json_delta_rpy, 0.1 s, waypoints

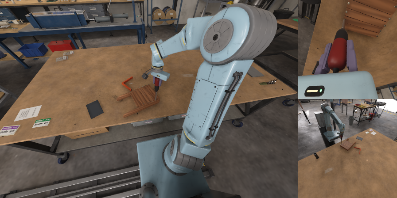R 468 39 238, -6 7 -100, 71 70 0, 30. Base. Camera 13 170 675, 60 -12 -79, -20 -98 0

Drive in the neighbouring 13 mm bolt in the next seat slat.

{"arm": {"position": {"x": -0.5, "y": 1.7, "z": -4.8}, "rotation": {"roll": 0.0, "pitch": 0.1, "yaw": 0.0}, "grip": 0.00}, "base": {"forward": -0.1, "left": -0.1, "turn_left": 0.0}}
